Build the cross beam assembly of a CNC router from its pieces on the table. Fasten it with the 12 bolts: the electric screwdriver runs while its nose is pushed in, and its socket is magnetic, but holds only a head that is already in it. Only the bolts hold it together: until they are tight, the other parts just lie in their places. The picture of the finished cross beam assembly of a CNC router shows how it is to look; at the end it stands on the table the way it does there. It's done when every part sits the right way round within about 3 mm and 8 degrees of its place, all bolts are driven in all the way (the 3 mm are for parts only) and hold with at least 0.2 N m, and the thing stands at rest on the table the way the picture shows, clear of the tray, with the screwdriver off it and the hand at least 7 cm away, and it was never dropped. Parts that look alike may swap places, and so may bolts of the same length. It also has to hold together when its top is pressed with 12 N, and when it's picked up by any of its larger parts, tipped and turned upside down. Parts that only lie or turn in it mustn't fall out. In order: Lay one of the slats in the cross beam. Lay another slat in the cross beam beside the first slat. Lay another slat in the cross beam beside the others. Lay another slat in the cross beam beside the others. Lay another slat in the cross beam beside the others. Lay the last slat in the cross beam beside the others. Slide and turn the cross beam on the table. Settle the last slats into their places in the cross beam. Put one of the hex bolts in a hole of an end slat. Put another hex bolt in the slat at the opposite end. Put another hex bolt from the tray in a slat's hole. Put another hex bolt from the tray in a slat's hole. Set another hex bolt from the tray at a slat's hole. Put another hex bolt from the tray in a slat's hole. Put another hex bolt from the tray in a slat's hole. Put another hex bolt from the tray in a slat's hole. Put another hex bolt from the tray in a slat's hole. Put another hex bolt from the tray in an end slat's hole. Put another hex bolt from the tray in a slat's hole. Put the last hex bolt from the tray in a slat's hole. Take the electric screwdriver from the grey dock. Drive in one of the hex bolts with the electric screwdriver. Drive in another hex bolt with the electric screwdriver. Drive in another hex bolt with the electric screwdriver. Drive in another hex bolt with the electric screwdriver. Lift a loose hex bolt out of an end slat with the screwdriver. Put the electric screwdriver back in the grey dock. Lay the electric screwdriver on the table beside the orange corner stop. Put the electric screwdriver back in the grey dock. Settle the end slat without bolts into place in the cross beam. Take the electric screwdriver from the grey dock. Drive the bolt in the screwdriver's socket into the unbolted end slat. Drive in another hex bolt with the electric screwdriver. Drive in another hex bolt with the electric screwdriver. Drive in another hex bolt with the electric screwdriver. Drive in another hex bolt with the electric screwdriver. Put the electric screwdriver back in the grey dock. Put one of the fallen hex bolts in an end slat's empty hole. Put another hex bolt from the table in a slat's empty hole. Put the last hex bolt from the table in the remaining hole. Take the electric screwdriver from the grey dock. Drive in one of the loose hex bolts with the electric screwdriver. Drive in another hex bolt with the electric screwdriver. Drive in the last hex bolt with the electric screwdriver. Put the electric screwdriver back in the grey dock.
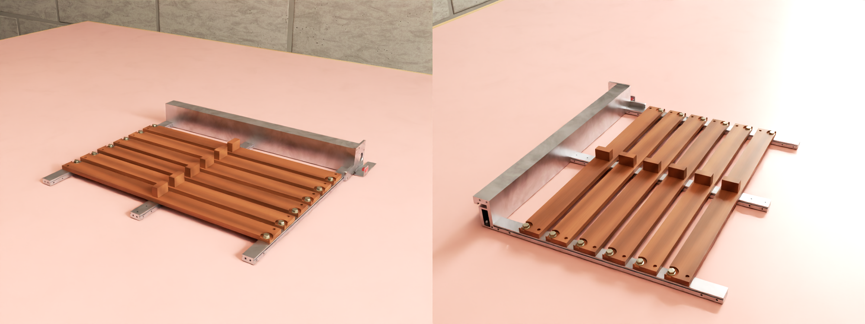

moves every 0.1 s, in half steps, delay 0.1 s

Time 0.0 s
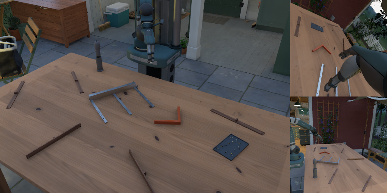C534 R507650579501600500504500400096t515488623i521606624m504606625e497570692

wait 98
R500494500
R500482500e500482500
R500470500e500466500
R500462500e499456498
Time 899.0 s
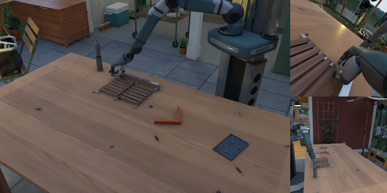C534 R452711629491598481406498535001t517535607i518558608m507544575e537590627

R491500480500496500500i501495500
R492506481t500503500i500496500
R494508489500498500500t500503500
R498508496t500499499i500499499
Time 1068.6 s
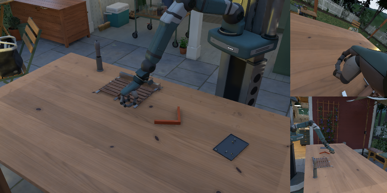C534 R476701535502597474401497483000t518539606i520551608m507545563e548581581

R439498594502518499500
R443498597500518500500
R447500596501516502500
R451500599501516502500
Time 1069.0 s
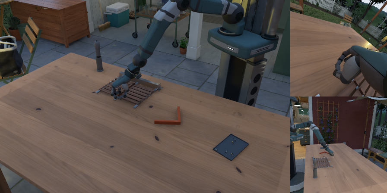C534 R463701554499597474400498497000t518539606i520551608m507545563e543583591

R455500602500518500500
R459500601500518500500
R462498602500516500500
R466498602502516499500
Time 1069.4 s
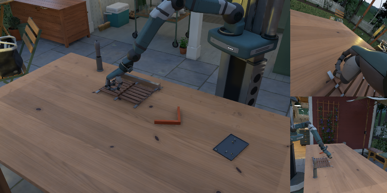C534 R453701575496597475401498510000t518539606i520551608m507545563e539585601

R469500603500516500500
R470500605501516502500
R473500601501516502500
R478502594500516500500
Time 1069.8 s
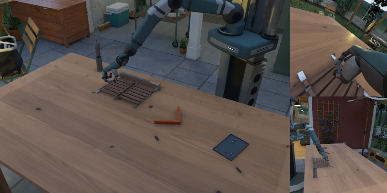C534 R445701597493597476403498522000t518539606i520551608m507545563e537587612

R485508581500514500500
R489520565500510500500
R494528544500506500500
R498532522
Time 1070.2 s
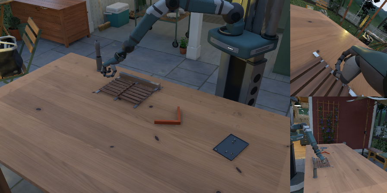C534 R442703614491597477405498532000t518539606i520551608m507545563e536591620

R499526507
hold
hold
hold
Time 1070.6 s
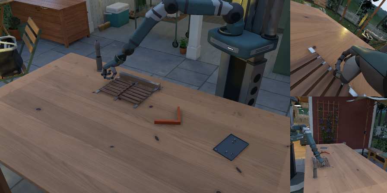C534 R441709617490597477406498533000t518539606i520551608m507545563e535595621

R500500500500500500500
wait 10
R501500497
R498502488500498500500t501506496
R495504478500496500500
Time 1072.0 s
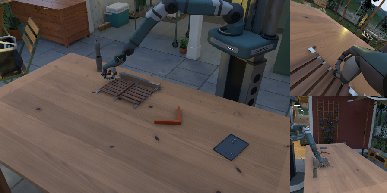C534 R441709617490597477406498533000t518539606i520551608m507545563e535595621

R495508473500496500500
R496512475500496500500
R498516483
R500516491
